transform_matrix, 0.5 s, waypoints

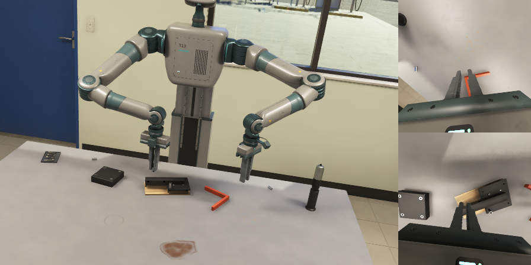R 477 -89 98, 0 0 -100, 22 98 0, 11. L 539 334 148, 0 0 -100, 85 -52 0, 21. Camera 2166 275 1020, -92 -9 -39, -14 99 10
right matrix: -0.976 0.218 0.001 0.477 0.218 0.976 -0.003 -0.089 -0.001 -0.003 -1.000 0.098; gripper: 0.011
left matrix: 0.524 0.852 0.003 0.539 0.852 -0.524 -0.003 0.334 -0.001 0.004 -1.000 0.148; gripper: 0.021

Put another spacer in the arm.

right matrix: -0.976 0.218 0.001 0.496 0.218 0.976 0.002 0.061 -0.001 0.002 -1.000 0.106; gripper: 0.000
left matrix: 0.524 0.852 0.003 0.539 0.852 -0.524 -0.002 0.334 0.000 0.004 -1.000 0.148
